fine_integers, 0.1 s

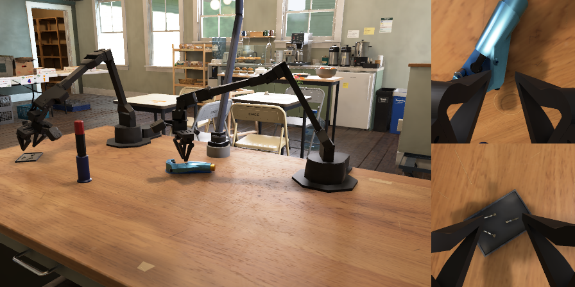R 457 -630 47, 10 -45 -89, -97 -26 3, 54. L 271 23 65, 1 0 -100, 60 80 1, 34. Camera 1244 776 450, -81 -52 -26, -54 84 0
45732,-63040,4677,22136,-16838,5160,5370,27117,2280,6489,9887,29743,110,3356

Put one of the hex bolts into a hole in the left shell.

45824,-63024,4730,20665,-17844,4975,4891,27974,4731,8118,9092,30038,136,3355
